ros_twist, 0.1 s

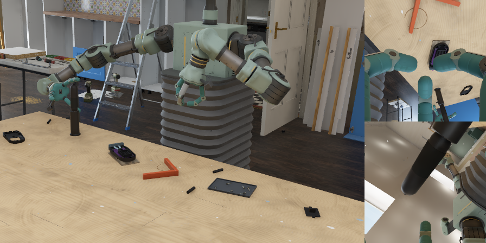R 396 -488 166, 26 97 0, -97 26 0, 142, tips 0 -82 146, 71 41 147, -71 41 147. L 458 181 261, 9 -29 -95, 98 22 2, 21, tips 0 19 133, 16 -10 133, -16 -9 132. Base. Camera 1780 1125 689, -78 -56 -29, -59 81 3

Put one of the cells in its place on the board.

right_twist: {linear: {x: 0.000, y: 0.000, z: 0.000}, angular: {x: 0.00, y: 0.00, z: 0.00}}
right_gripper: {position: 0.142}
right_thumb: {thumb_x: 0.000, thumb_y: 0.000, thumb_z: 0.000}
right_index: {index_x: 0.000, index_y: 0.000, index_z: 0.000}
right_middle: {middle_x: 0.000, middle_y: 0.000, middle_z: 0.000}
left_twist: {linear: {x: -0.061, y: 0.075, z: -0.145}, angular: {x: 0.13, y: 0.32, z: 1.12}}
left_gripper: {position: 0.022}
left_thumb: {thumb_x: 0.000, thumb_y: 0.011, thumb_z: 0.000}
left_index: {index_x: 0.009, index_y: -0.001, index_z: 0.001}
left_middle: {middle_x: -0.009, middle_y: -0.005, middle_z: 0.000}
cmd_vel: {linear: {x: 0.000, y: 0.000}, angular: {z: 0.00}}
